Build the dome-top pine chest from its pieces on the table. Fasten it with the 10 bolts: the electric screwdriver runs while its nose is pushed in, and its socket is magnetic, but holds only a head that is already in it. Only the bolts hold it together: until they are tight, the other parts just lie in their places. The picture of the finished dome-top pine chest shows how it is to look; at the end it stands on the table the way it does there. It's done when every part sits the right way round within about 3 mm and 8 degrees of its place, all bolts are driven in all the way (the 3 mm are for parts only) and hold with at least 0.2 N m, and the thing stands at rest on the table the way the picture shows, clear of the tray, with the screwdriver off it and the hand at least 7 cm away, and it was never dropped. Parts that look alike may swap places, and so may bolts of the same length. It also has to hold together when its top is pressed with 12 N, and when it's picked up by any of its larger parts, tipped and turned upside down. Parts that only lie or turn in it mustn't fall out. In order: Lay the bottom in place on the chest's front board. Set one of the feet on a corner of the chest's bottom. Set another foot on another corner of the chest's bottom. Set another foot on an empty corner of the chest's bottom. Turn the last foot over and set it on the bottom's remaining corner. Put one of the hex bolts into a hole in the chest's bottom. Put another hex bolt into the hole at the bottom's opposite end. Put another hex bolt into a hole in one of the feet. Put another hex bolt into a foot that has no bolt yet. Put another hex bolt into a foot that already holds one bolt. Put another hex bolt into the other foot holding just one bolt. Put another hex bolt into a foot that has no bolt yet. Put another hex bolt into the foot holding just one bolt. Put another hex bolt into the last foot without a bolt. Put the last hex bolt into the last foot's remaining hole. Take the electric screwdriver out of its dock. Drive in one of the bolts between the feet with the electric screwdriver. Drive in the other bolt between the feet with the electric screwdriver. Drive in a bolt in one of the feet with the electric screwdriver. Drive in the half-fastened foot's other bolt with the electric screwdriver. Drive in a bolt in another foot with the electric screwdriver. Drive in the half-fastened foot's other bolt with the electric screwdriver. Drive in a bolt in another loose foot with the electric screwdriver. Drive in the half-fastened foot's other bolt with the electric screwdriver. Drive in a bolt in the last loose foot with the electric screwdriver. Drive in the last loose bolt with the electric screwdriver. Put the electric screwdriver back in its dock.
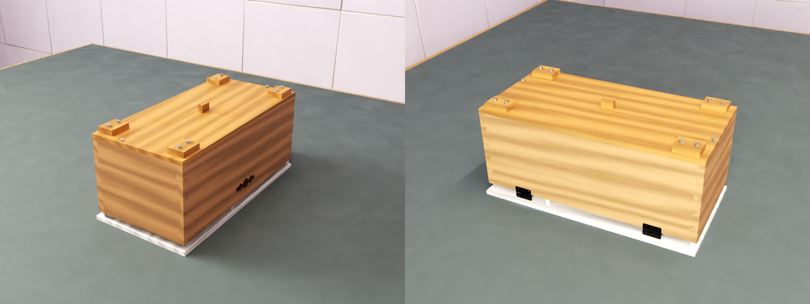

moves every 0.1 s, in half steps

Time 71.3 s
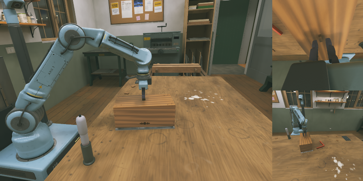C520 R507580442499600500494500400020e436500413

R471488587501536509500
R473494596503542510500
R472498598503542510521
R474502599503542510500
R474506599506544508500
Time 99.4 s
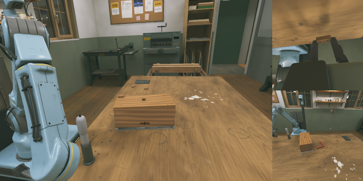C520 R432607317458591505489500401032e426500359

R508406520500524500500
R510402520500526500500
R508400520502524501500
R507398517502524501500
R506398519502526501500
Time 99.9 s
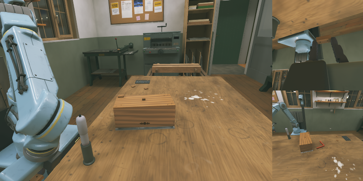C520 R434580323461591514467500406032e414490369

R508402520502526501500
R510404519499526502500
R510408519499526502500
R512408527502526501500
R515410537502528501500
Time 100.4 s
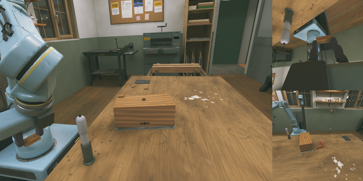C520 R437554329465591523444500417032e404485376

R523432555502528501500
R535460574502526501500
R544480587502524501500
R542492593500522500500
R542500597500522500500
